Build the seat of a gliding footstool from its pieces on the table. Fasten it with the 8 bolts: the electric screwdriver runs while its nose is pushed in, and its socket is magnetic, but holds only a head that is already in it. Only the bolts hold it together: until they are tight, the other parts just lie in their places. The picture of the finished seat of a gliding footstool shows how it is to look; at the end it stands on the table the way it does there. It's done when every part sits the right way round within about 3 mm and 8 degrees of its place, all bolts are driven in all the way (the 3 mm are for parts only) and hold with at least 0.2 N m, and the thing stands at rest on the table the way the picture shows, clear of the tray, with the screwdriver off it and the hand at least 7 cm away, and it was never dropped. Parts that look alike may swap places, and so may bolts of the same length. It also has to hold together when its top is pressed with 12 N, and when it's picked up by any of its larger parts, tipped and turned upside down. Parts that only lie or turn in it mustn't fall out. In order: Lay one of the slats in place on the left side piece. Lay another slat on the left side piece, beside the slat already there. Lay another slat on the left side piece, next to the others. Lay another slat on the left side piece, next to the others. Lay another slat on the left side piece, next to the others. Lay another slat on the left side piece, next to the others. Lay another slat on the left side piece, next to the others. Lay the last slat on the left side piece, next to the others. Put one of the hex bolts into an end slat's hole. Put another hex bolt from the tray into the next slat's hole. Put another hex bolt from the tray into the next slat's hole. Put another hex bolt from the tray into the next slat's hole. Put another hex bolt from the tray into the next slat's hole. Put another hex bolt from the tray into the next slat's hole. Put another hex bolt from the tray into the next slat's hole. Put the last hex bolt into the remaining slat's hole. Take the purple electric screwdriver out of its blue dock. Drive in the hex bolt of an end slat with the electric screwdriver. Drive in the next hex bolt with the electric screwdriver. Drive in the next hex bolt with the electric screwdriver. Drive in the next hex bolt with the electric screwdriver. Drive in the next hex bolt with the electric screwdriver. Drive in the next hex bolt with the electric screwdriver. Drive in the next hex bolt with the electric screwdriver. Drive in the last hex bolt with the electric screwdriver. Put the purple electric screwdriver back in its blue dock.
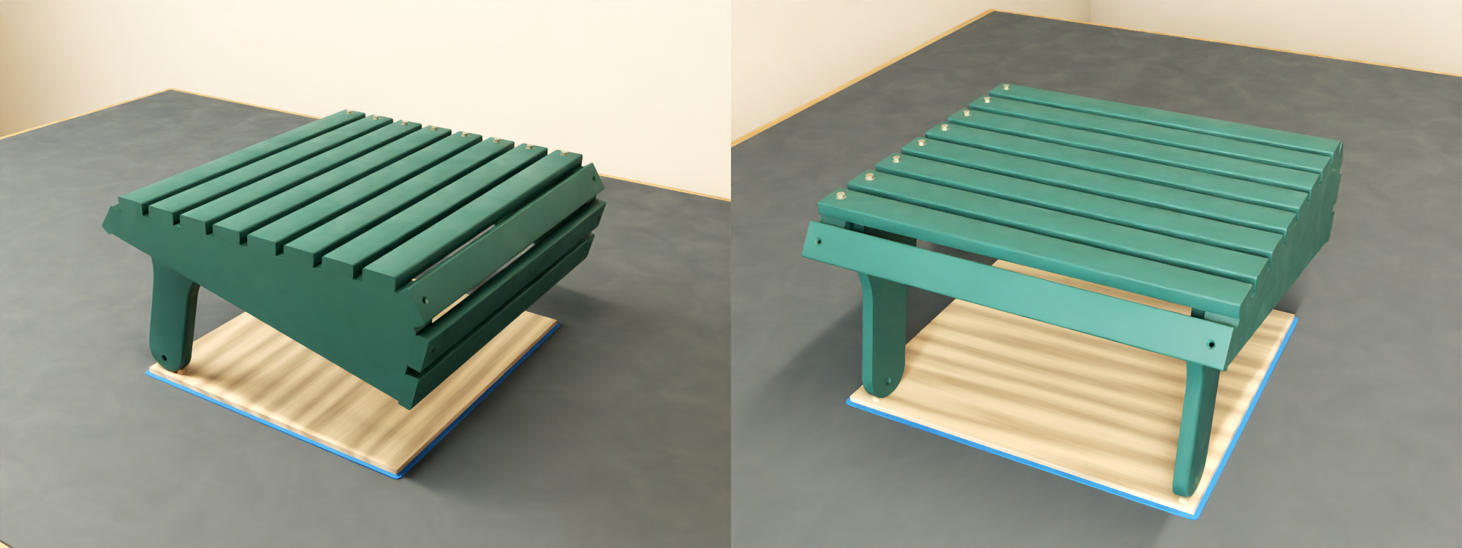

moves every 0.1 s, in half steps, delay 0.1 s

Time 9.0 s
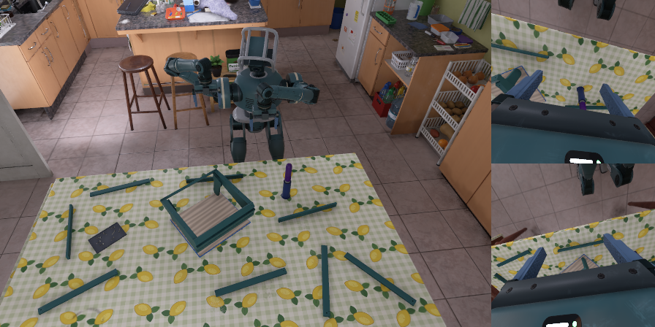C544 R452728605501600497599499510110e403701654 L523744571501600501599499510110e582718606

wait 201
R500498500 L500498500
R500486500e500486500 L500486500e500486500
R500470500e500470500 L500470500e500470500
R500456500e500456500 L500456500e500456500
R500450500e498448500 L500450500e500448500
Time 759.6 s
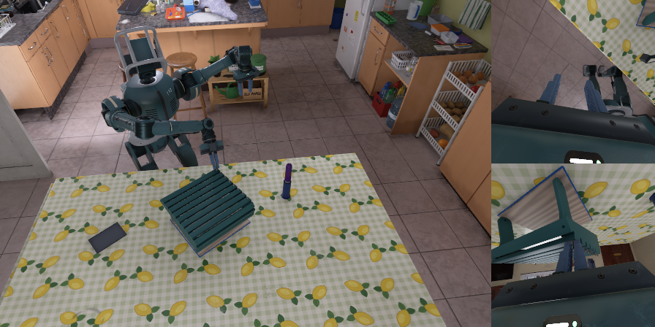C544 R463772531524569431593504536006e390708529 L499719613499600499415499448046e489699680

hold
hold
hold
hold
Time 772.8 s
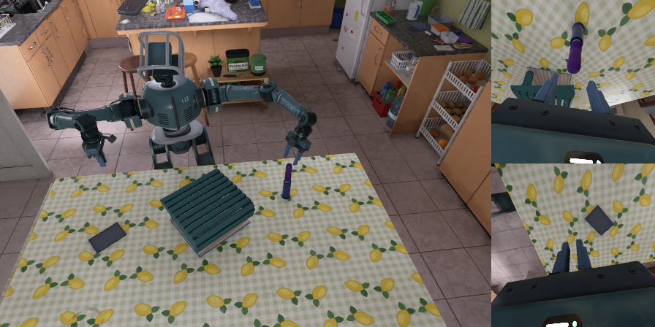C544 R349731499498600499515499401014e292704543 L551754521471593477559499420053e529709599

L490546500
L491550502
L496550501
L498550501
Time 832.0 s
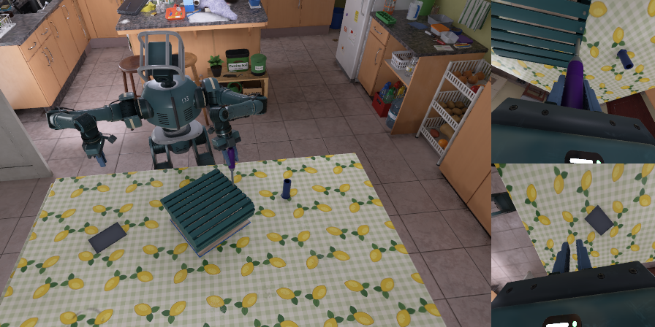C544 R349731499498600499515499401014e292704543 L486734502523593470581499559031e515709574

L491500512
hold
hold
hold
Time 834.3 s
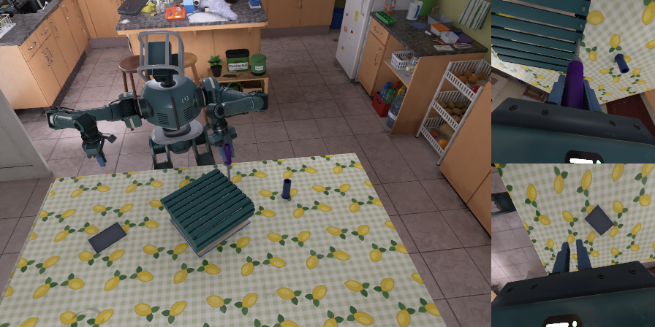C544 R349731499498600499515499401014e292704543 L482734507523593470581499559031e516708577

hold
hold
hold
hold
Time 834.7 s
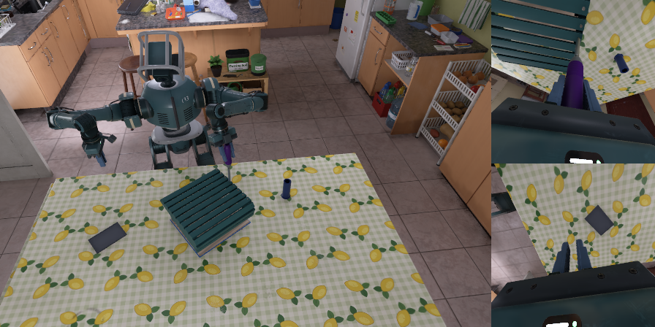C544 R349731499498600499515499401014e292704543 L482734507523593471581499559031e516707576

hold
hold
hold
L500502502
L500508502
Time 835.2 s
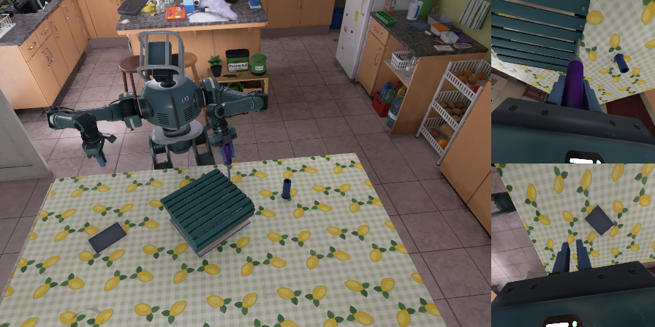C544 R349731499498600499515499401014e292704543 L482734507523593470581499559031e516707576

L500514502
L500516500
hold
hold
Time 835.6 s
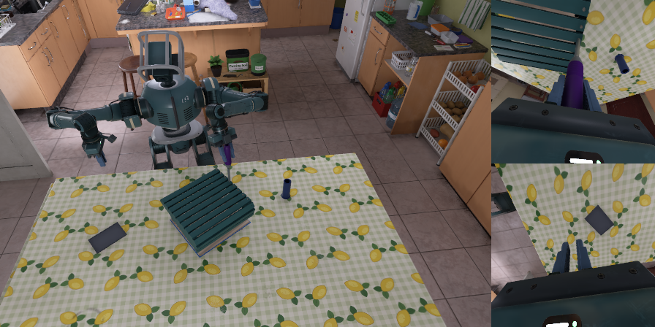C544 R349731499498600499515499401014e292704543 L482735507523593470581499559031e516708577

L502512500502500500500
hold
hold
L500512500
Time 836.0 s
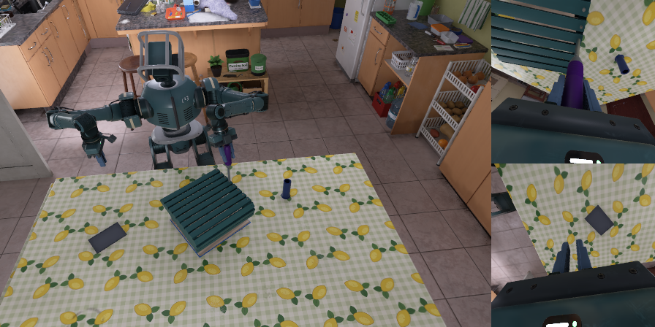C544 R349731499498600499515499401014e292704543 L482735507522593470581500559031e516708577

hold
hold
L500512500
L502514500
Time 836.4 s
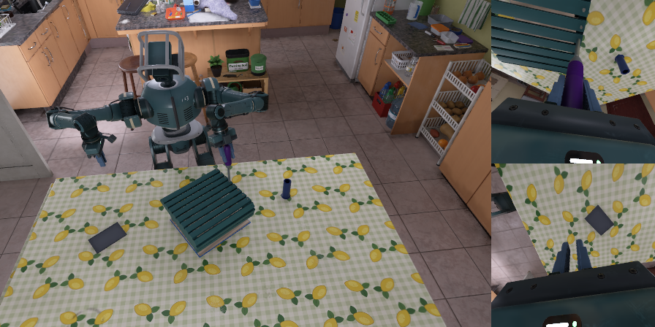C544 R349731499498600499515499401014e292704543 L482735507522593470581500559031e516708577

hold
hold
L500512498
L500514498
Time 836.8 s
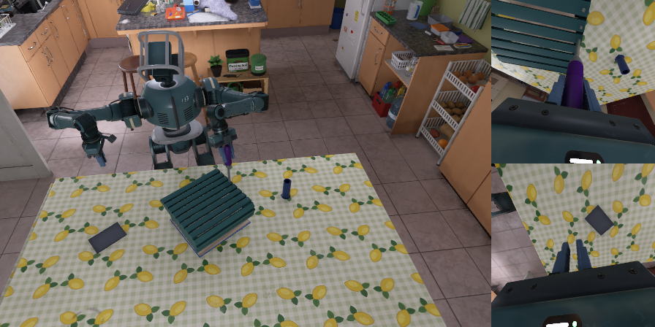C544 R349731499498600499515499401014e292704543 L482736507522593470581500559031e517709577

hold
hold
L502514500
hold
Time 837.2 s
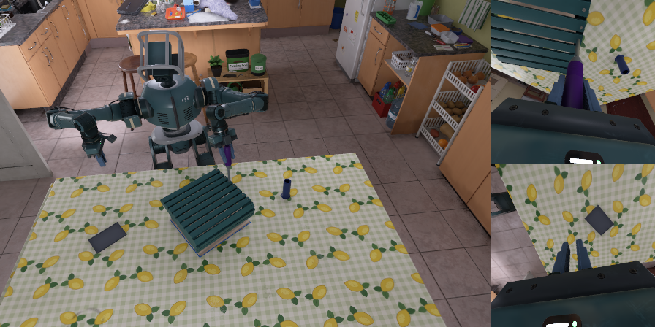C544 R349731499498600499515499401014e292704543 L482736507522593470581500559031e516709577

hold
hold
hold
hold
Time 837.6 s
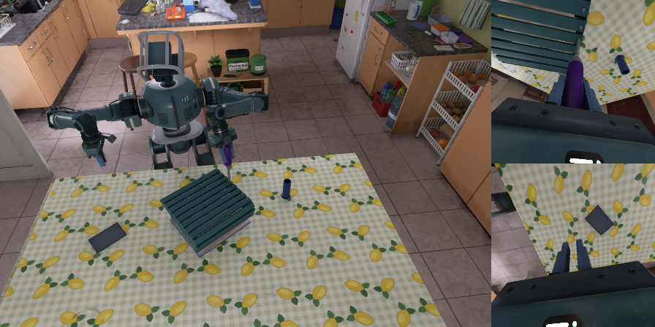C544 R349731499498600499515499401014e292704543 L482736507522593470581500559031e517709577

Le499522494
hold
hold
hold
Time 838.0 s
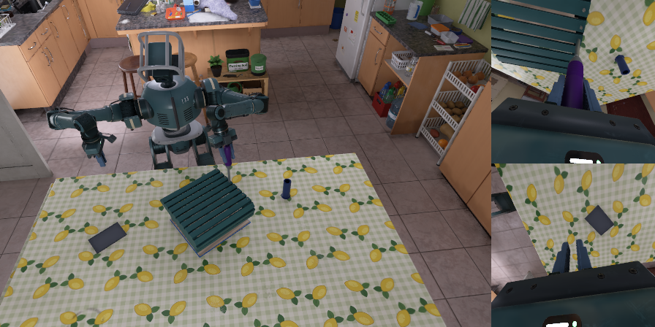C544 R349731499498600499515499401014e292704543 L482736507522593470581500559031e516711576

L500514500
hold
hold
hold
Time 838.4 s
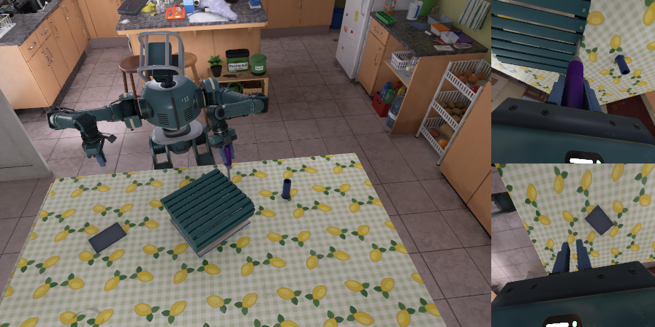C544 R349731499498600499515499401014e292704543 L482736507522593470581500559031e516711576

L500514498
hold
hold
L502514500
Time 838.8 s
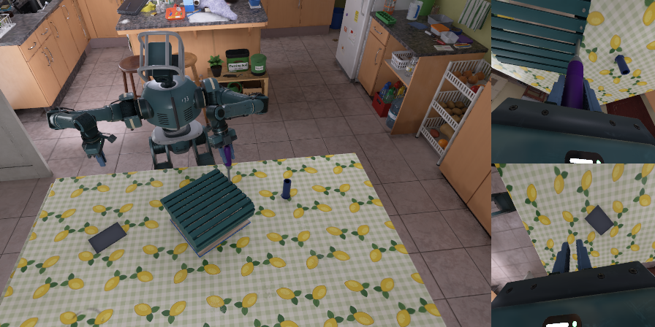C544 R349731499498600499515499401014e292704543 L482736507522593470581499559031e516711576

hold
hold
L500516498
hold
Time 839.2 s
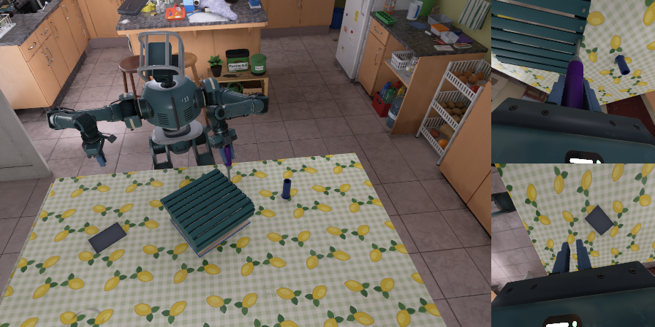C544 R349731499498600499515499401014e292704543 L482737507522593470581500559031e517711576

hold
L502514500
hold
hold
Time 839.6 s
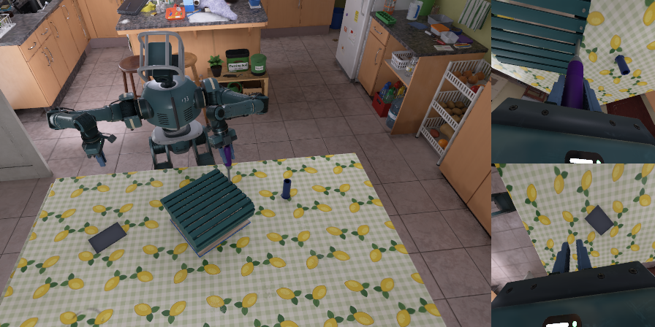C544 R349731499498600499515499401014e292704543 L482737507522593470581500559031e516711576

L500514498
hold
hold
L502514500
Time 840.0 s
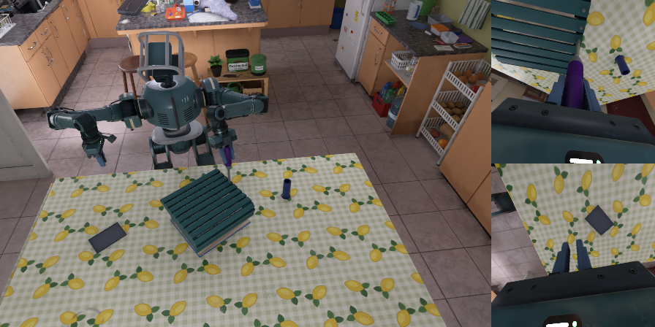C544 R349731499498600499515499401014e292704543 L482737507522593470581500559031e516711576

hold
hold
L500516498
hold
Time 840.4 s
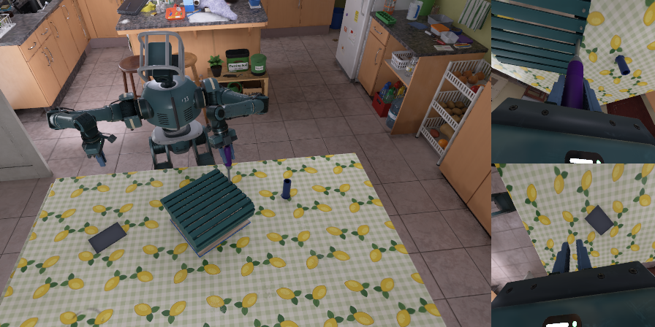C544 R349731499498600499515499401014e292704543 L482737507522593470581500559031e517711576

hold
hold
L502514500
hold
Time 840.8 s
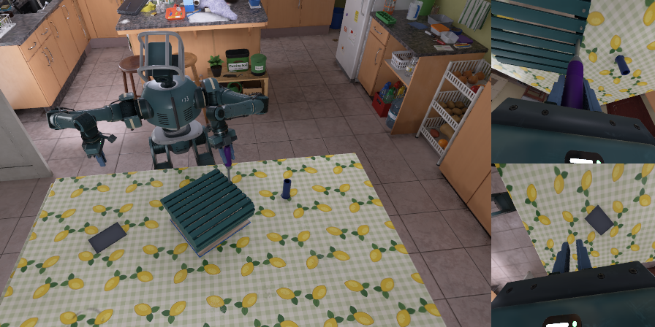C544 R349731499498600499515499401014e292704543 L482737507522593470581500559031e516711576

hold
L500514498
hold
L500516500
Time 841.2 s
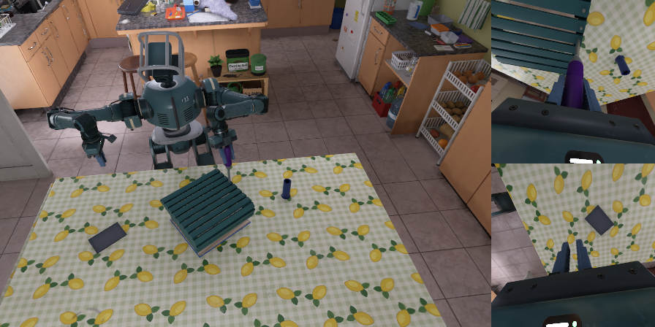C544 R349731499498600499515499401014e292704543 L482737507522593470581500559031e517711576

hold
hold
L502514499
hold
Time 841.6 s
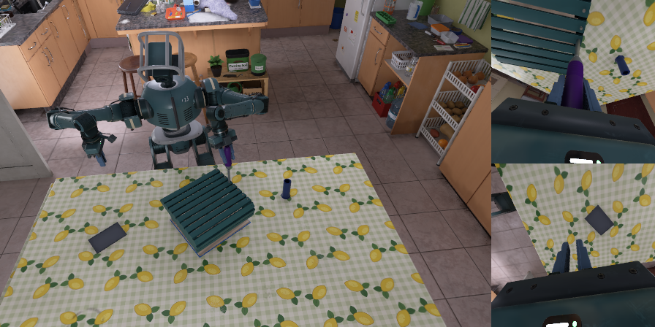C544 R349731499498600499515499401014e292704543 L482737507523593470580500560031e517711576

hold
hold
L500516500
hold
hold
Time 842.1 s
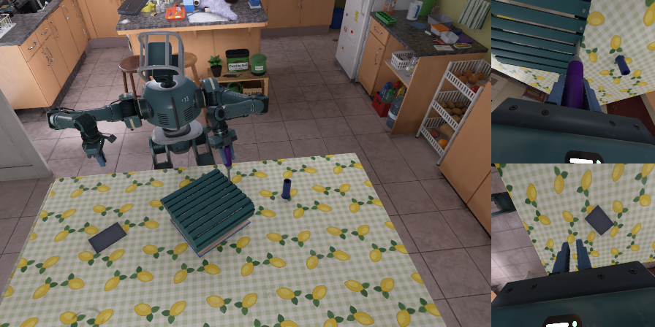C544 R349731499498600499515499401014e292704543 L482737507522593470581500559031e517711576

hold
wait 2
Le501518496
hold
L502508500
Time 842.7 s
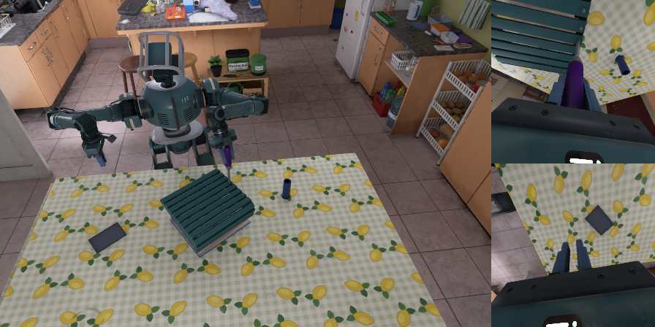C544 R349731499498600499515499401014e292704543 L482737507523593470581500559031e517712576

L501494502e501480506
L496482507e500464510
L488478516e498460510
L481478522
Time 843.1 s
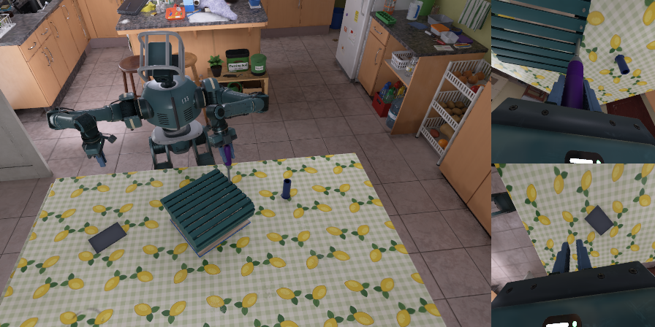C544 R349731499498600499515499401014e292704543 L482735508522593470581500559031e517709577

L479492522e500478510
L486500517
L494500509
hold
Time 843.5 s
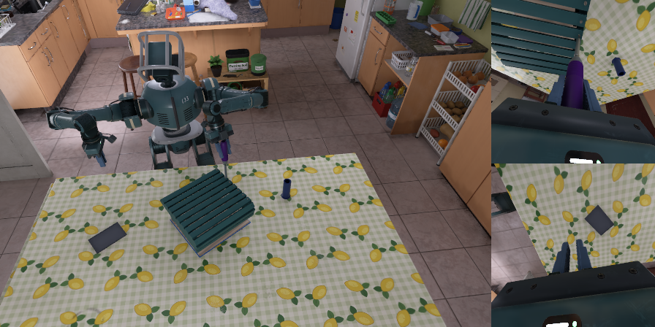C544 R349731499498600499515499401014e292704543 L478733512522593471581499559031e516704579

hold
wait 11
L499498504
L496500507
L494500507
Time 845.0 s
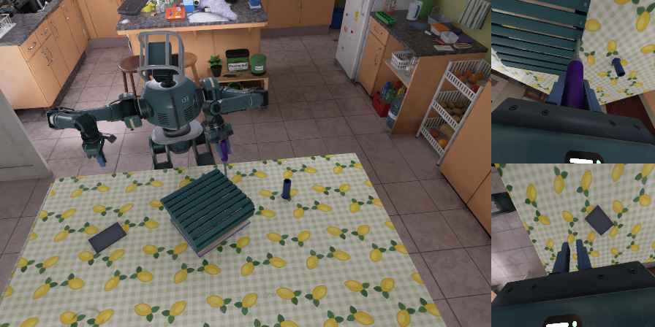C544 R349731499498600499515499401014e292704543 L478734512522593471581499559031e516704579

L492500506
L495502505
L497504503
L500506502
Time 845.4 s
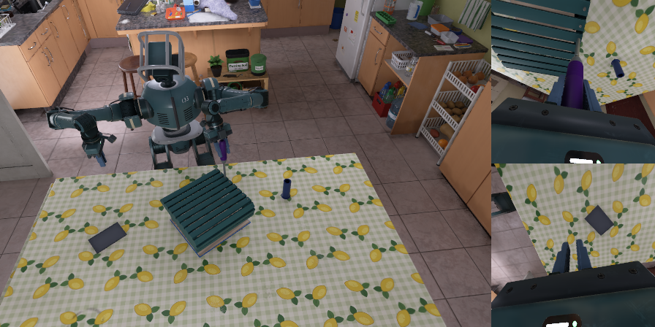C544 R349731499498600499515499401014e292704543 L477734514522593471581499559031e516704579

L500498500
hold
hold
hold
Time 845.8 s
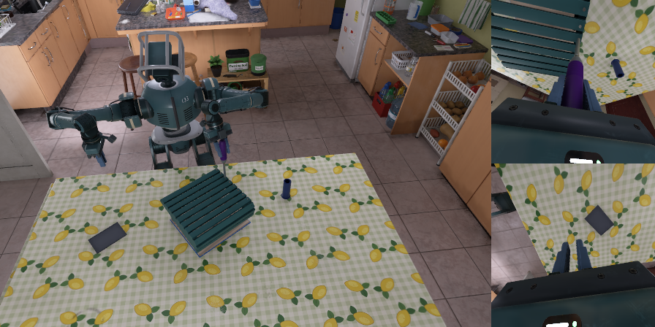C544 R349731499498600499515499401014e292704543 L477734514522593471581499559031e517704579

hold
hold
hold
hold
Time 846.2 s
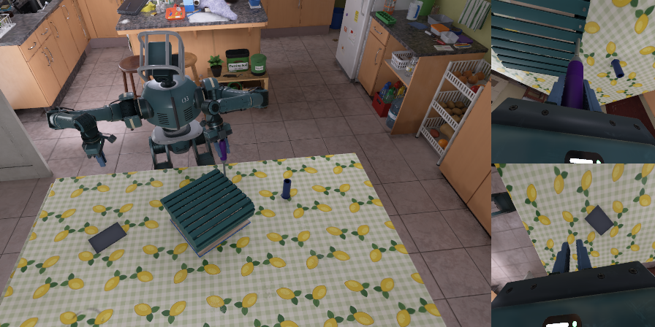C544 R349731499498600499515499401014e292704543 L477734514522593471581499559031e516704579

L498500501
L498506500
L498510500
L500514500
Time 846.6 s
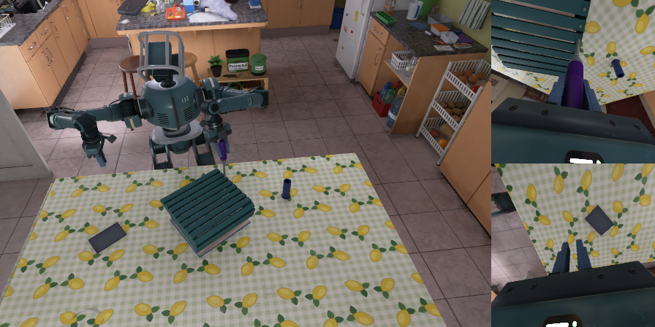C544 R349731499498600499515499401014e292704543 L476734514523593470581499559031e516704579

hold
hold
L500510500
L500512502
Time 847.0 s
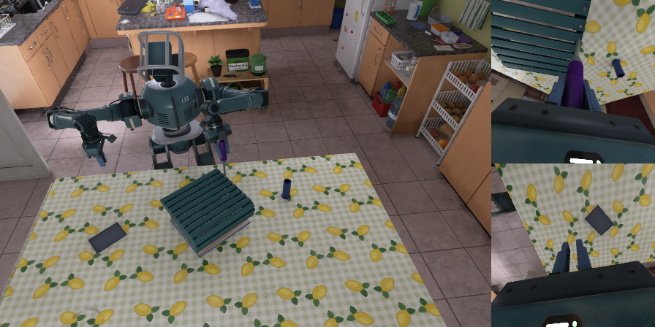C544 R349731499498600499515499401014e292704543 L476735514523592470581499559031e517705579

L500510500
L500510500
L500512500
hold
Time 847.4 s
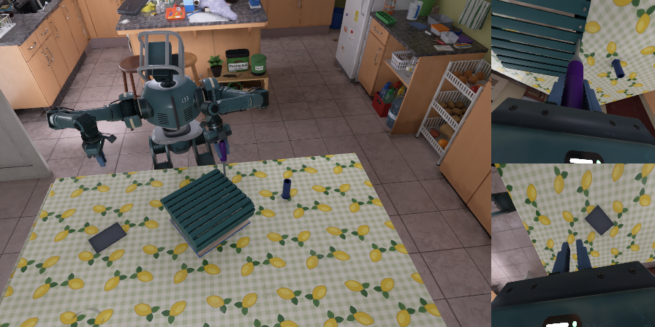C544 R349731499498600499515499401014e292704543 L476735514523593470581499559031e517705579

hold
L500512500
hold
L500512500
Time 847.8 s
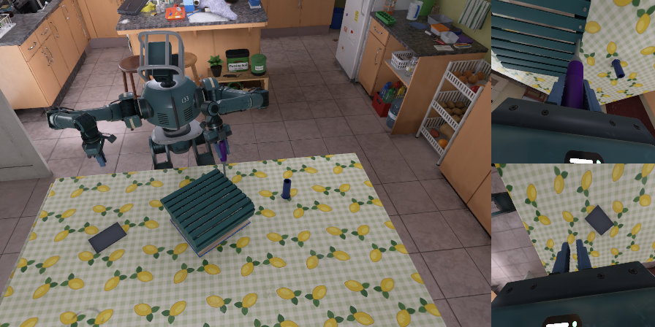C544 R349731499498600499515499401014e292704543 L476736514523593470581499559031e517705579

L500512500
hold
L500514500
hold
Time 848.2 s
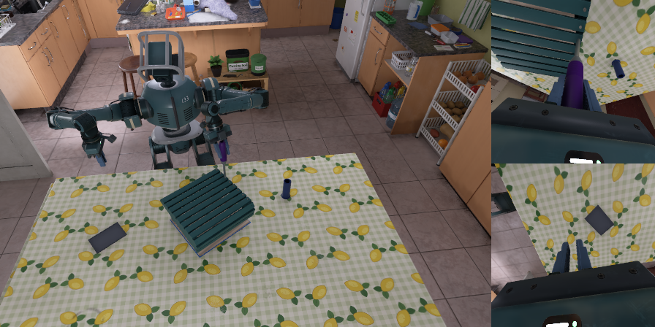C544 R349731499498600499515499401014e292704543 L476736514523593470581499559031e517705579

hold
hold
hold
hold
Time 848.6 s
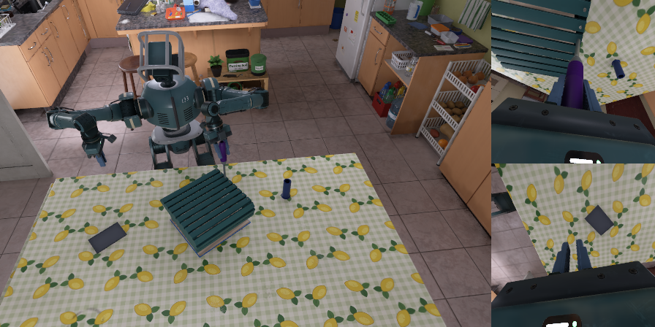C544 R349731499498600499515499401014e292704543 L476736514523592470581499559031e517705579

hold
hold
hold
Le501538486
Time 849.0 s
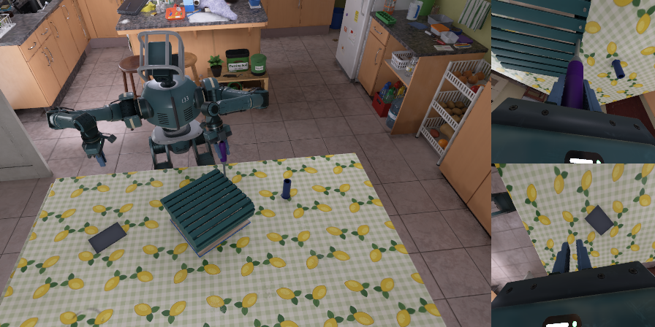C544 R349731499498600499515499401014e292704543 L476736514523593470581499559031e517705579

hold
hold
L500512500
hold
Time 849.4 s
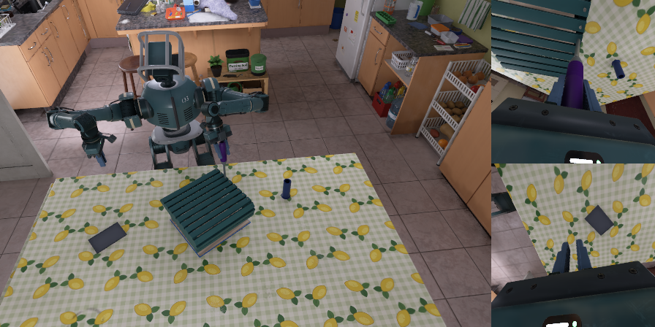C544 R349731499498600499515499401014e292704543 L476736514523593470581499559031e517709577

hold
L500514500
hold
hold
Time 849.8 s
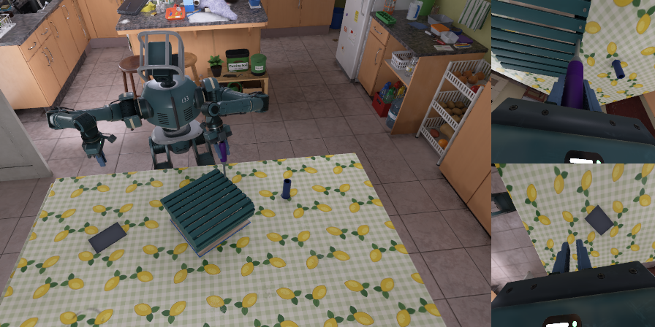C544 R349731499498600499515499401014e292704543 L476736514523593470581499559031e517710577

hold
hold
hold
L500514500
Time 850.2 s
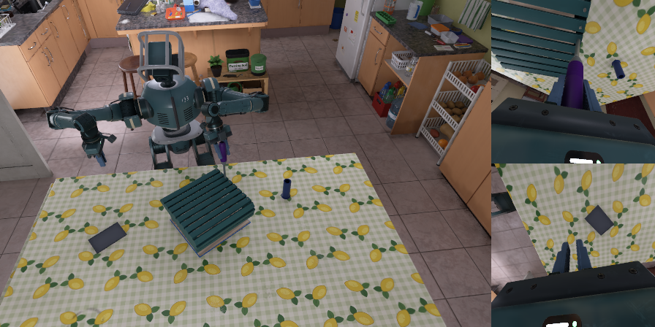C544 R349731499498600499515499401014e292704543 L476736514523593470581499559031e517710577

hold
hold
hold
hold
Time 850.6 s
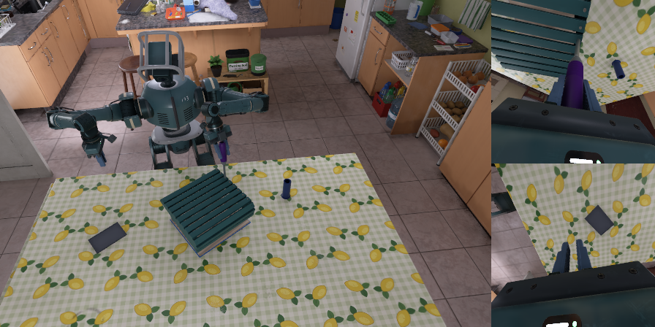C544 R349731499498600499515499401014e292704543 L476737514523592470581499559031e517710577

hold
hold
hold
L500514500
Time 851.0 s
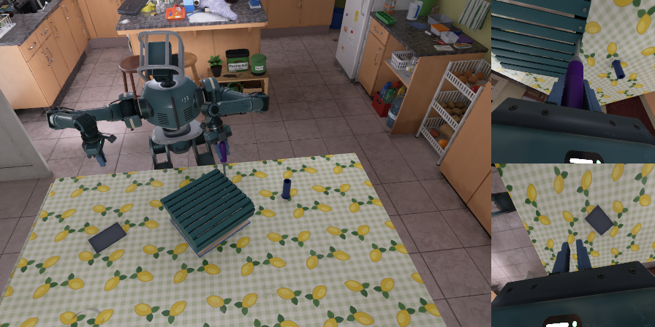C544 R349731499498600499515499401014e292704543 L476737514523592470581499559031e517710577

hold
hold
hold
hold
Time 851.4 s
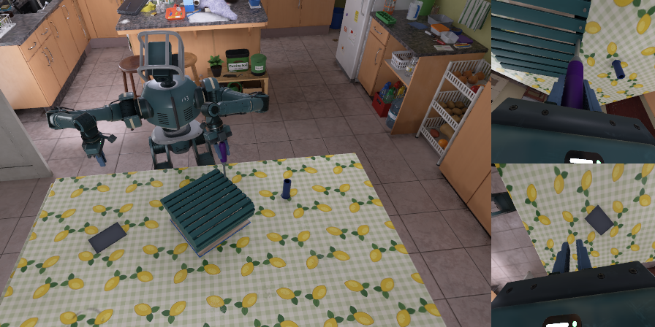C544 R349731499498600499515499401014e292704543 L476737514523592470581499559031e517710577

hold
L500514500
hold
hold
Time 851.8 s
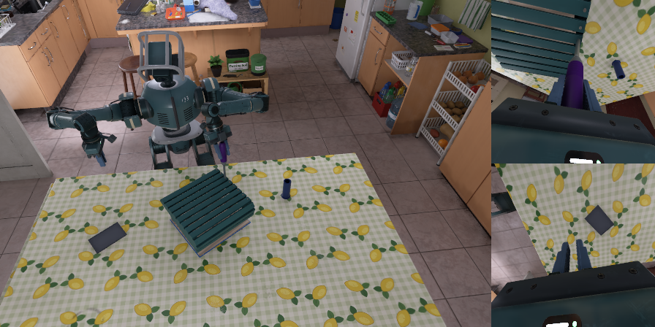C544 R349731499498600499515499401014e292704543 L476737514523592470581499559031e517710577

hold
hold
hold
L500514500
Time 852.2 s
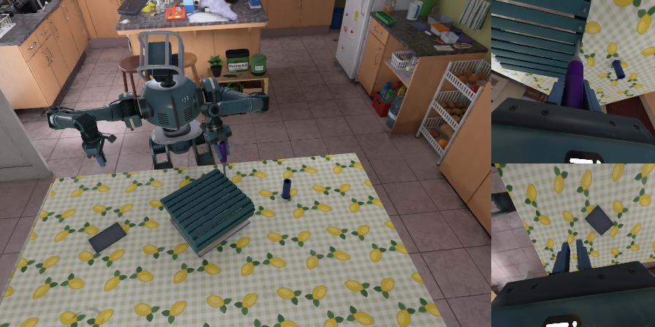C544 R349731499498600499515499401014e292704543 L476737514523592470581499559031e517710577

hold
hold
hold
hold
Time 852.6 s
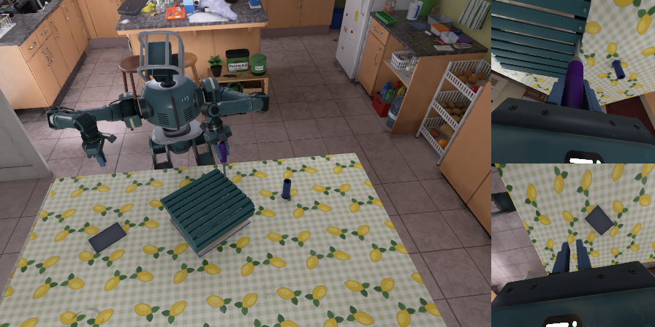C544 R349731499498600499515499401014e292704543 L476737514523592470581499559031e517710577

L500514498
hold
hold
hold
